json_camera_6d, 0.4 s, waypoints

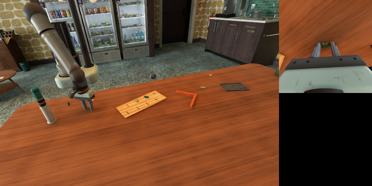R -319 93 863, 8 85 53, -97 -7 25, 34. Base. Camera 522, -8 -85 -53
{"arm": {"position": [-0.319, 0.093, 0.863], "rotation": [-0.246, 0.527, -0.813, -0.966, -0.066, 0.249], "gripper": 0.034}, "base": [0.000, 0.000, 0.000]}

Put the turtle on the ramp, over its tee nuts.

{"arm": {"position": [-0.323, 0.059, 0.842], "rotation": [-0.252, 0.526, -0.812, -0.965, -0.073, 0.251], "gripper": 0.031}, "base": [0.000, 0.000, 0.000]}
